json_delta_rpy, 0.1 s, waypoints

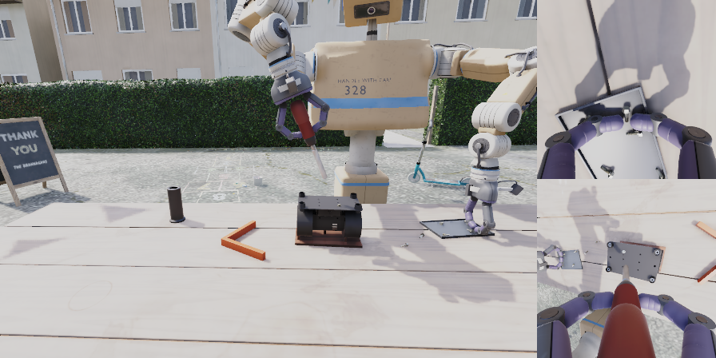R 473 -249 271, -3 37 -93, 0 -93 -37, 23, tips 0 -20 130, 0 19 130. L 423 208 -1, 7 -1 -100, 99 -11 7, 6, tips 0 12 128, 0 -11 128. Base. Camera 1154 -298 366, -96 -7 -28, -7 100 -2

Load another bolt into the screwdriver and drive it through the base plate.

{"right": {"position": {"x": 0.5, "y": -43.2, "z": -16.7}, "rotation": {"roll": 9.1, "pitch": 0.0, "yaw": -0.5}, "grip": 0.07, "thumb": {"thumb_x": 0.0, "thumb_y": 13.9, "thumb_z": -8.3}, "index": {"index_x": 0.0, "index_y": -22.1, "index_z": -13.0}}, "left": {"position": {"x": -0.6, "y": -0.1, "z": -10.7}, "rotation": {"roll": 0.1, "pitch": 0.0, "yaw": 0.1}, "grip": 0.01, "thumb": {"thumb_x": 0.0, "thumb_y": -5.4, "thumb_z": -1.7}, "index": {"index_x": 0.0, "index_y": 5.2, "index_z": -1.5}}, "base": {"forward": 0.1, "left": 0.4, "turn_left": 0.0}}
